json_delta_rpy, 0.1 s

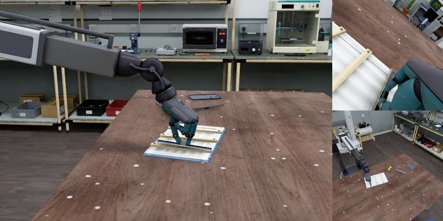R 781 57 794, -9 2 -100, 97 -22 -10, 0, tips 16 34 121, 16 63 122, 7 33 73, -8 29 66, -17 31 58. Base. Camera 816 -974 1165, -8 96 -26, 100 8 0

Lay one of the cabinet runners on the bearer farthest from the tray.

{"arm": {"position": {"x": -0.3, "y": 0.1, "z": -0.8}, "rotation": {"roll": -0.2, "pitch": -0.9, "yaw": 0.0}, "thumb": {"thumb_x": -0.2, "thumb_y": -1.3, "thumb_z": 0.6}, "index": {"index_x": -0.3, "index_y": 1.5, "index_z": 0.8}}}
